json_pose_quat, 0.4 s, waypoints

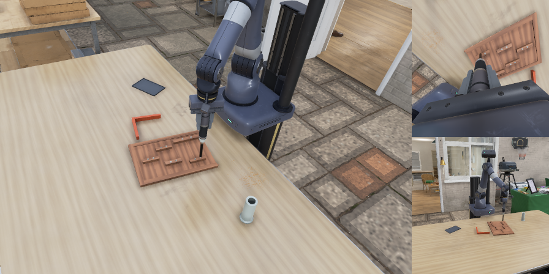R 375 174 963, 0 1 -100, 94 -34 0, 30. Base. Camera 844 817 1641, -44 -59 -68, -84 54 8
{"arm": {"position": [0.375, 0.174, 0.963], "rotation": [0.001, -0.818, -0.575, -0.003], "gripper": 0.030}, "base": [0.000, 0.000, 0.000]}

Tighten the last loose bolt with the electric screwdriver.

{"arm": {"position": [0.374, 0.173, 0.962], "rotation": [0.003, -0.818, -0.575, -0.002], "gripper": 0.001}}
